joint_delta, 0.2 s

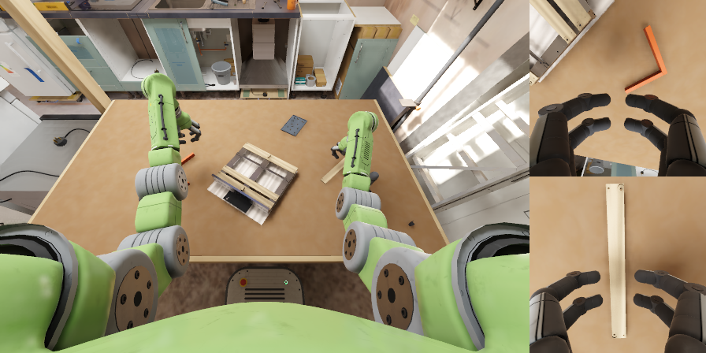R joints 16 32 11 61 34 -118 161, 630 -378 811, 12 -13 -98, -74 -67 0, 42, tips 18 -29 131, 18 29 130, -18 29 131, -18 -29 131. L joints 13 30 45 35 47 -130 -39, 654 325 925, 12 2 -99, -28 96 -1, 17, tips 18 17 131, 18 -17 131, -18 -17 131, -18 17 131. Torso joints 673. Base. Head 0 58. Camera 106 -1 1505, 53 0 -85, 0 -100 0

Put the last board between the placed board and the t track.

R506516486479494524483499t500500499i500500500m500500500r500501500 L500500501500501499501501t500500500i500500500m500500500r500500500 B500500500
